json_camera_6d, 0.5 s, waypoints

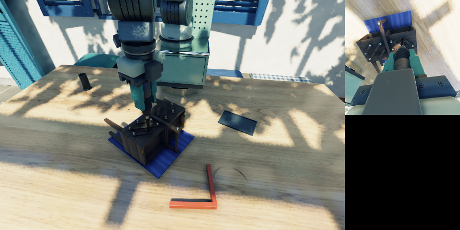R -71 -37 429, -2 75 66, -60 52 -60, 32. Camera 502, 1 -75 -66
{"arm": {"position": [-0.071, -0.037, 0.429], "rotation": [0.798, 0.410, -0.442, -0.603, 0.522, -0.603], "gripper": 0.032}}

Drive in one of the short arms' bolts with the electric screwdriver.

{"arm": {"position": [-0.071, -0.038, 0.428], "rotation": [0.798, 0.410, -0.442, -0.603, 0.522, -0.604], "gripper": 0.022}}
